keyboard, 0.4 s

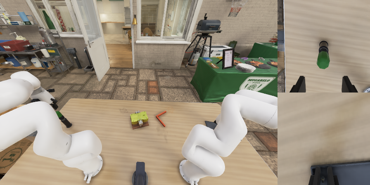R 727 782 422, 1 99 -17, -94 6 32, 11. L -658 535 448, -1 100 0, 100 1 7, 60. Camera 816, 0 66 75, 100 0 0

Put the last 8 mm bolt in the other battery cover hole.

R> f3
